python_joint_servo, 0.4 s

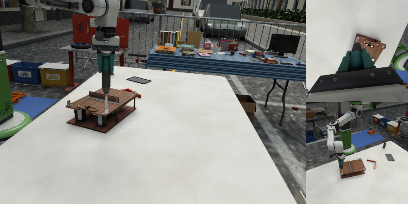R joints 76 79 -87 58 -101 86 58, 774 -424 1022, 0 -1 -100, -97 -23 0, 32. Torso joints 544. Base. Camera 1051 -1332 1266, -9 93 -36, 99 13 7
arm.servo_j([1.332, 1.376, -1.524, 1.010, -1.767, 1.500, 1.015])
arm.gripper.move(0.032)
torso.move(0.544)
base.move(0.000, 0.000, 0.000)

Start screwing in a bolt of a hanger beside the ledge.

arm.servo_j([1.340, 1.367, -1.513, 1.024, -1.775, 1.511, 1.467])
arm.gripper.move(0.000)
